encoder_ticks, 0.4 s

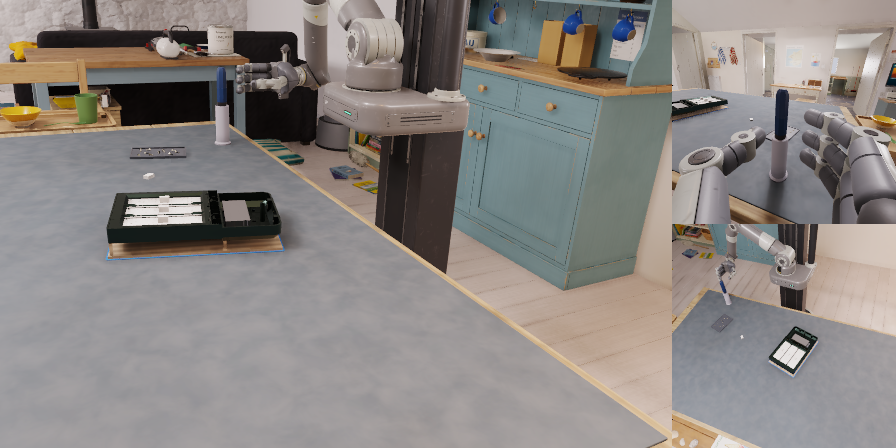R joints 87 56 -13 102 16 139 -126, 247 -428 172, 93 36 -1, 36 -93 0, 48, tips 0 -37 176, 30 34 178, 0 35 177, -30 34 178. Torso joints 704. Base. Camera 809 1403 490, -40 -84 -37, -91 41 5
3043,2683,1903,3205,2235,3624,616,48,0,-37,176,30,34,178,0,35,177,-30,34,178,704,0,0,2048

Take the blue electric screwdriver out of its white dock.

3025,2682,1896,3218,2259,3610,618,49,0,-37,176,30,35,178,0,35,178,-30,35,178,704,0,0,2048
